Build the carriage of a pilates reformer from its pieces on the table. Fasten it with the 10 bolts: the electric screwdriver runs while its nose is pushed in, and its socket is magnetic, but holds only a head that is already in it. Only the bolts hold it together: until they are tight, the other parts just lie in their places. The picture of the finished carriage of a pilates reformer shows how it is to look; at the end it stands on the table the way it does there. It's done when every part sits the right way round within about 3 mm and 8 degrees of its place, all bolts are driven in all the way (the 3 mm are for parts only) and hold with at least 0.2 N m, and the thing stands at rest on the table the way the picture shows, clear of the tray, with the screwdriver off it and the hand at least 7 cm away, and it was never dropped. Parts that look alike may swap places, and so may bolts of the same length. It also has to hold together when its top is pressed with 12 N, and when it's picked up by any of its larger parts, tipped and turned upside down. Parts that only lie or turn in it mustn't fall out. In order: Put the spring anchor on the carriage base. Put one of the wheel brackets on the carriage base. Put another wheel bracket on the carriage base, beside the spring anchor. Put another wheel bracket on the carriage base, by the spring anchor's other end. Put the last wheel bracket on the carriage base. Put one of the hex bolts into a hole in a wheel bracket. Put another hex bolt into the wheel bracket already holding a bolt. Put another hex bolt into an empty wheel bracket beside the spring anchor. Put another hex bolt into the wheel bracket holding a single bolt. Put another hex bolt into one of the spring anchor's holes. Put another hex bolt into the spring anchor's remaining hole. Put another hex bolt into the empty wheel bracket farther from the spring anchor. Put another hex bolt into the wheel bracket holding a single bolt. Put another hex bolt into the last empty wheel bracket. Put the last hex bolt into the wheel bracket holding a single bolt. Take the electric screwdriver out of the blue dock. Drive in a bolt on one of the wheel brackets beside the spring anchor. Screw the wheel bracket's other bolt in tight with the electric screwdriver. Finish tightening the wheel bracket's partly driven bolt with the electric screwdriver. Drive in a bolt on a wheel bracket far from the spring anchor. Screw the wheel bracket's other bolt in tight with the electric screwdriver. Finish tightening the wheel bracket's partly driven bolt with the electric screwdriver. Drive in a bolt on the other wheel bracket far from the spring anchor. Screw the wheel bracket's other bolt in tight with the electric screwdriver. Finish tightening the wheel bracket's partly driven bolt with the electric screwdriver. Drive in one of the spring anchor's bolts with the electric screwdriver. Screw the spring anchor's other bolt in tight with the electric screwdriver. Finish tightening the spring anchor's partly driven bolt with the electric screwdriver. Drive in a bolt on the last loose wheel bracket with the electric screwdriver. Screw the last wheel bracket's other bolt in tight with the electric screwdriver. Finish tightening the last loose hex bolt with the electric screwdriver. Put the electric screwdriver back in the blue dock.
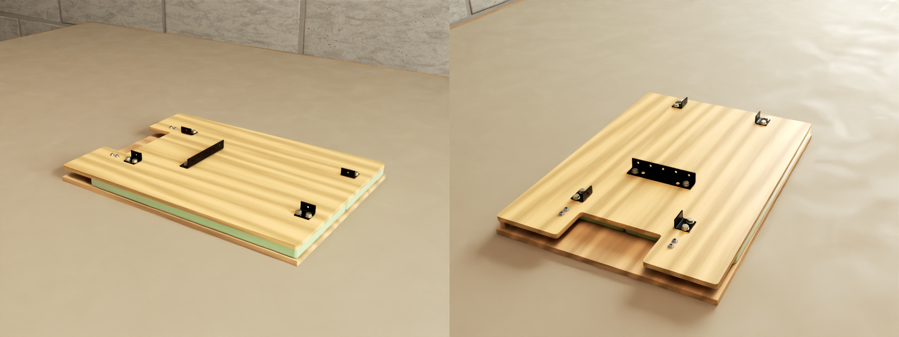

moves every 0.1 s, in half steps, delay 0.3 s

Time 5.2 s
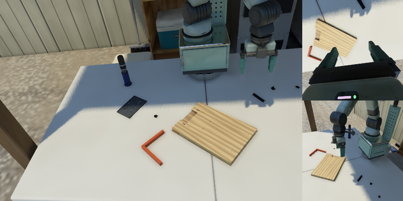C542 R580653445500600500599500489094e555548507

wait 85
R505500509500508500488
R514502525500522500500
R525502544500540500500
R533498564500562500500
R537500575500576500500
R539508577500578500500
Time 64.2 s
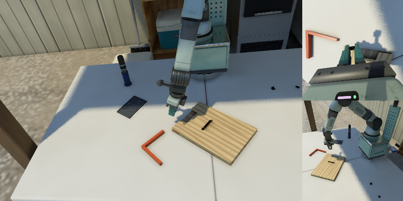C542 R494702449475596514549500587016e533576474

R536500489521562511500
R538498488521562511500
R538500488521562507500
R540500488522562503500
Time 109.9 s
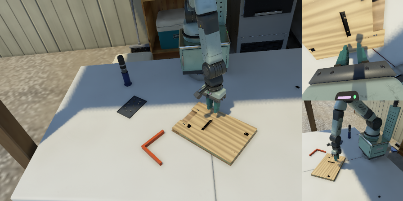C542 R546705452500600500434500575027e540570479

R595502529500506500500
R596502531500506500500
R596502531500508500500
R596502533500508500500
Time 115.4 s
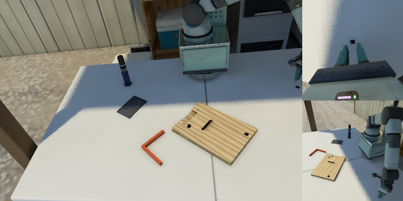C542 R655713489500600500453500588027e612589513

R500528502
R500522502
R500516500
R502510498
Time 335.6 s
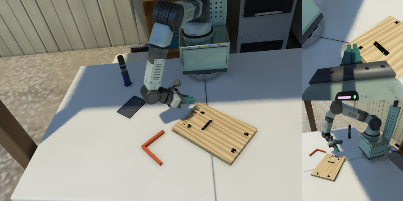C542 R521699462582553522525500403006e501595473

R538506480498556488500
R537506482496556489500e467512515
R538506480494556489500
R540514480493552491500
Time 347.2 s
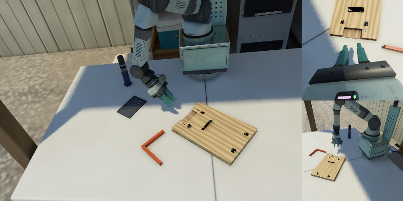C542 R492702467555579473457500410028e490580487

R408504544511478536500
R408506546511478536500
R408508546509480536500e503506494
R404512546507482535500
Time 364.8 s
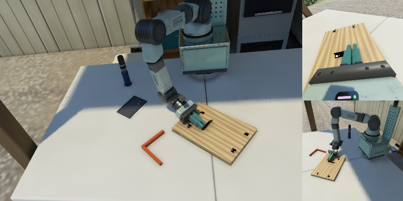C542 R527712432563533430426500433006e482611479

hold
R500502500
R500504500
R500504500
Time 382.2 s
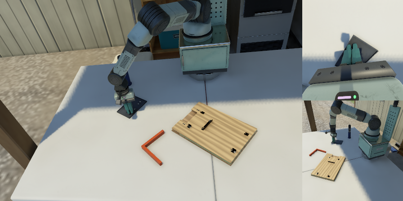C542 R437718477505600494400505494006e488598479

R577470457483434495500
R577480463483430491500
R576482465483430489500
R578484468484428487500
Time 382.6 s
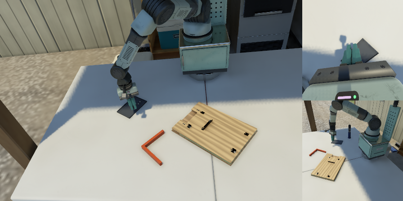C542 R446708471507599490404504472006e494587481

R579486472486428488500
R577488476486428486500
R570492481490430484500
R568494482493430483500
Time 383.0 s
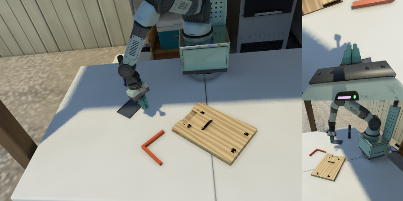C542 R466703463523596485438503422006e496579485

R568498480495432483500
R568500478499432484500e527522470
R564498480500432486500
R560498481500434486500
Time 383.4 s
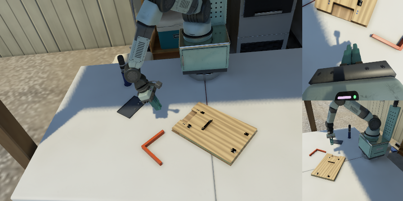C542 R481702458540591496488501401006e497580483

R562498481502432484500
R560498481506432487500
R558496479508432489500
R554496480508434489500
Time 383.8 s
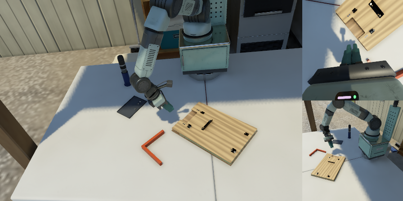C542 R494701454547587515533499406006e503584477

R552498480510436489500
R554500480511436492500
R553498482513434494500
R549498483513436496500
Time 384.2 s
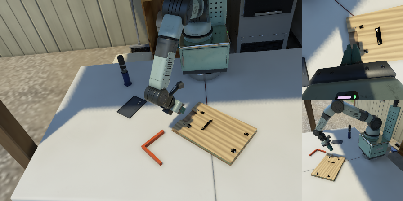C542 R508700450537581546579498439006e515593468

R549500481512436498500
R543502482512438500500
R546502481512436502500
R542500478512440504500
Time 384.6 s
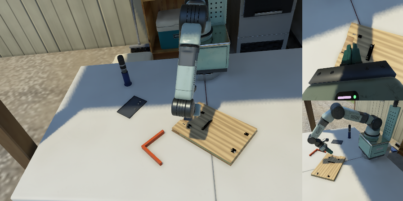C542 R518700446516575564598497479006e526599464

R542498474514438504500
R541496472513438506500
R543498472511438508500
R543498472509440509500
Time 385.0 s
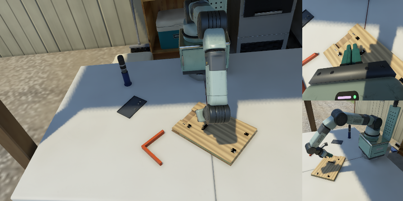C542 R529700441478568570595498531006e546608461

R543500468509440509500
R544502466508440511500
R543504468506442513500
R548504467504442513500
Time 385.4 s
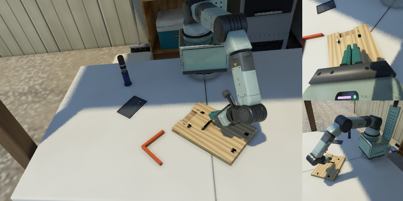C542 R538699434444559557571499571006e563613463

R550504465504440513500
R552504464502442512500
R553502462500444512500
R555504460500442514500
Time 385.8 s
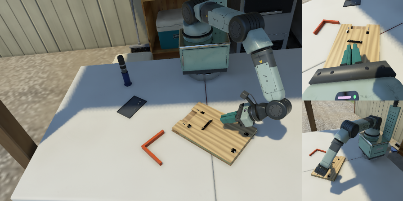C542 R548700427419551528533500595006e579616469

R557508460498444514500
R561514461498446512500
R567522460496448512500
R560530463496458510500
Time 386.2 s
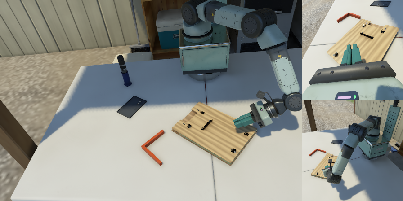C542 R559701419410543495495500600006e589617475

R533536481497478504500
R511530496
R500514500500500500500
R498504500
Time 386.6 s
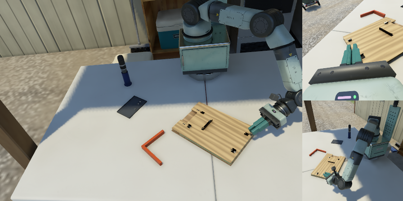C542 R573706410415534460457500590006e599626482

hold
hold
R500500500
hold
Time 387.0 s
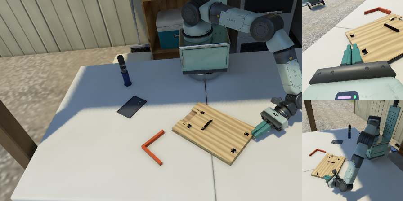C542 R574709410415534459456500590006e599628482

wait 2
R500500502
R494498515
R487496528
R485500530
R486506526
R491510521
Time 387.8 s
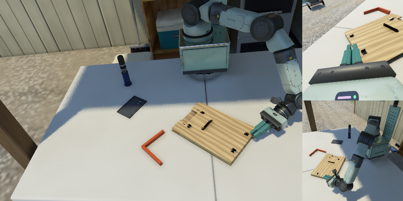C542 R573709412415534459456500590006e600626482

R496512512
R497510506
R498508502
R500506500
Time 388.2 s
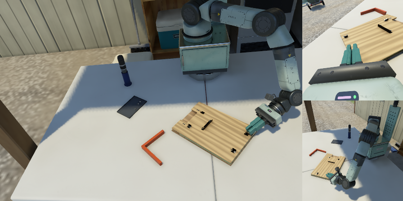C542 R570710417415534459456500590006e601623484

hold
hold
hold
hold
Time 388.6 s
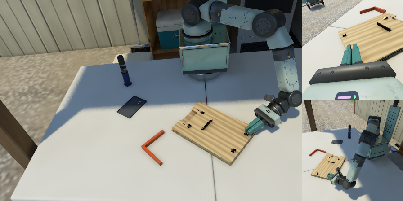C542 R570712418415534459456500590006e602625484

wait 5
R500502498
hold
R500502500
R502502500
hold
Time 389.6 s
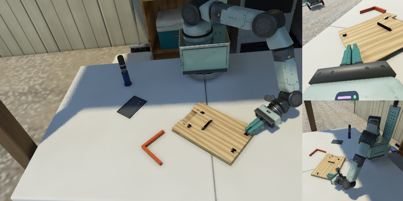C542 R570712418415534459456500590006e601625484

hold
hold
hold
hold
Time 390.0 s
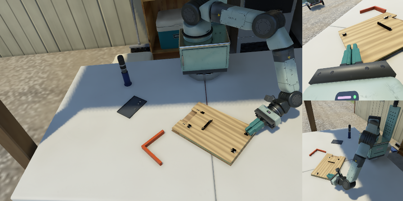C542 R570713418415534459456500590006e601625484

hold
hold
R498502500
hold
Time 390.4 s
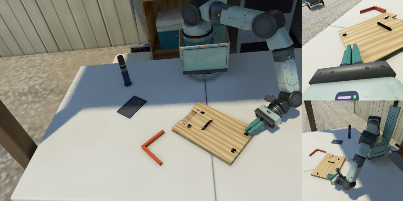C542 R570713418415534459456500590006e601625484

hold
R500502498
hold
hold
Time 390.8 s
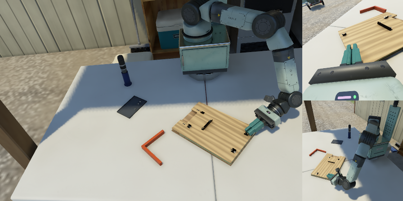C542 R570713418415534459456500590006e601625484

hold
hold
hold
hold
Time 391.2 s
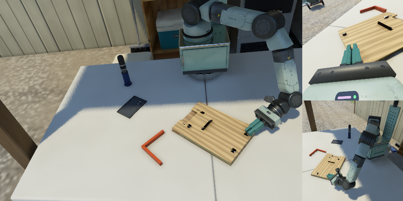C542 R570713417415534459456500590006e601626484

hold
hold
hold
hold
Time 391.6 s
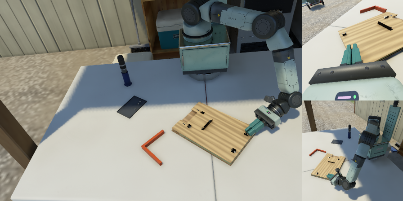C542 R570713417415534459456500590006e601626484

hold
hold
hold
hold
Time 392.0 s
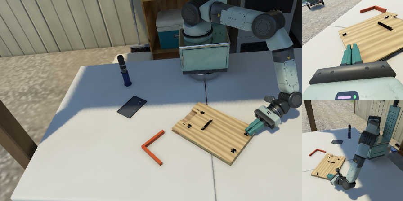C542 R570713417415534459456500590006e601626484

hold
hold
hold
hold
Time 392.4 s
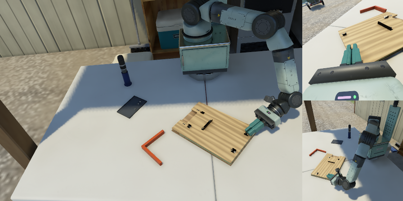C542 R570713417415534459456500590006e601626484

hold
hold
hold
hold
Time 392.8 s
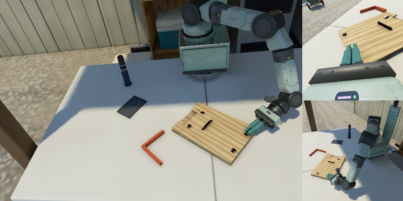C542 R570713417415534459456500590006e601626484

hold
hold
hold
hold
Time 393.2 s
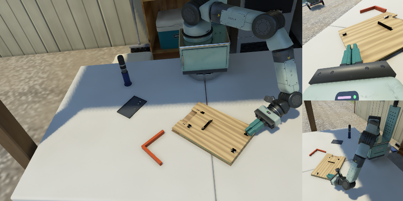C542 R570713417415534459456500590006e601626484

hold
hold
hold
hold
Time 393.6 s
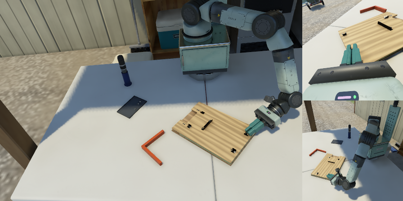C542 R570713417415534459456500590006e601626484

R500500500500500500514
R500500500500500500503
R500498500
R500494500
R500488500
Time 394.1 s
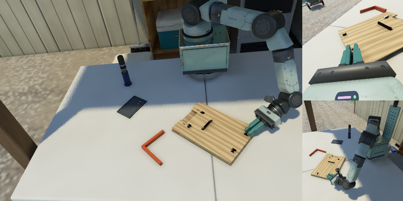C542 R570713417415534459456500590018e601626484

R500478500
R500468500500500500520
R498468502503500496500
R493472503506500489500
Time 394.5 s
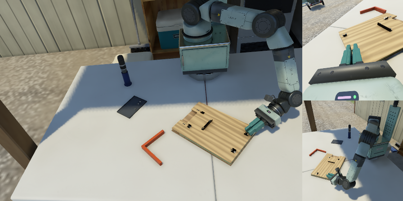C542 R570711417415534459456500590008e601625484

R489486506514500476500
R487498508522502461500
R479500515526502453500
R468498523524500453500
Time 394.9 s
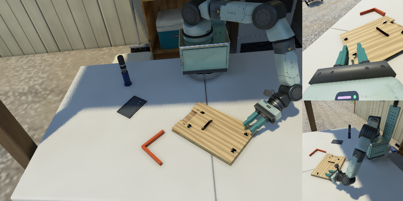C542 R569705418418540460456500590028e601616484

R451496531523500455500
R434494536523502457500
R423494541520502461500
R416494544519500467500
